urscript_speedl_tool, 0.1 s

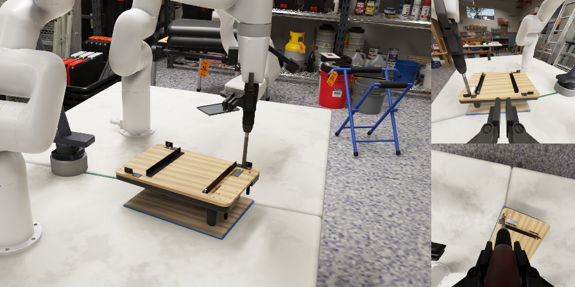R 99 330 1022, 3 100 0, -8 0 -100, 33. L 64 408 1206, -49 18 -85, -87 0 50, 8. Camera 610, 2 40 91, 100 -5 0

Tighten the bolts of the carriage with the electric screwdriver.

speedl(in_tool([0.000, 0.000, 0.000, -0.01, 0.00, -0.14]), a=5) # right
rq_move(255) # right
speedl(in_tool([0.000, 0.000, 0.000, 0.00, 0.00, 0.00]), a=5) # left
rq_move(229) # left
